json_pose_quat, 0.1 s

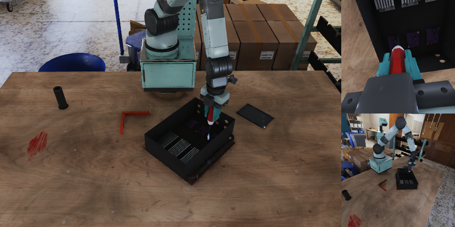R 391 168 169, -1 0 -100, -69 -73 1, 27. Camera 1176 1 897, -74 1 -67, 1 100 0
{"arm": {"position": [0.391, 0.168, 0.169], "rotation": [0.002, 0.929, -0.369, -0.006], "gripper": 0.027}}

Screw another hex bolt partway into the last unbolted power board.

{"arm": {"position": [0.391, 0.168, 0.171], "rotation": [0.001, 0.929, -0.369, -0.004], "gripper": 0.000}}
